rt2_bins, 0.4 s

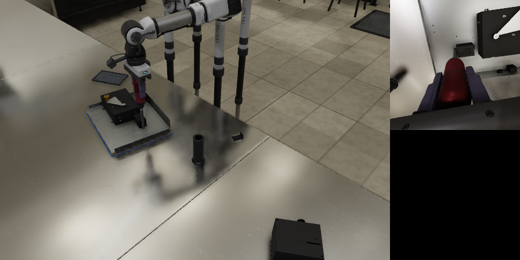R 696 161 190, 0 -3 -100, -33 -94 3, 35. Base. Camera 1422 892 856, -64 -43 -64, -56 83 0

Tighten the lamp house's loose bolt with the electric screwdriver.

0 128 128 126 128 128 128 196 128 128 128
